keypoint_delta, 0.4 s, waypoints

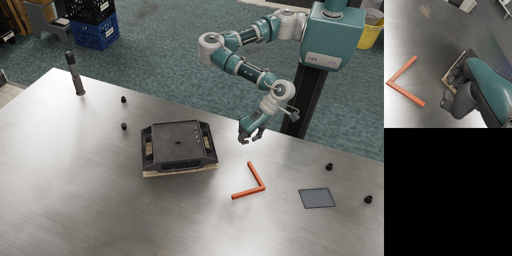R 213 860 782, -1 100 -1, -92 -1 -40, 4, tips 18 33 106, 18 60 108, 7 44 74, -9 40 66, -21 39 60. Base. Camera 1010, 0 71 70, 100 -1 0

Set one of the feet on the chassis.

R571500471500500509502500490i500500500m500500500r500500500l500500500
